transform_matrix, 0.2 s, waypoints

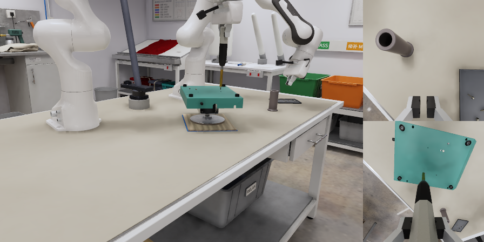R 441 35 349, 1 2 -100, -83 56 1, 28. L 529 515 123, -23 -37 -90, -66 74 -14, 8. Camera 1067 -962 345, -61 74 -28, 77 64 2
right matrix: -0.560 -0.828 0.007 0.441 -0.828 0.560 0.020 0.035 -0.021 0.005 -1.000 0.349; gripper: 0.028
left matrix: -0.717 -0.658 -0.232 0.529 -0.559 0.741 -0.373 0.515 0.417 -0.137 -0.899 0.123; gripper: 0.008

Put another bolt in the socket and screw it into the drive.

right matrix: -0.559 -0.829 0.008 0.441 -0.829 0.559 0.020 0.035 -0.021 0.005 -1.000 0.350; gripper: 0.000
left matrix: -0.772 -0.619 -0.149 0.527 -0.577 0.779 -0.244 0.563 0.267 -0.102 -0.958 0.107
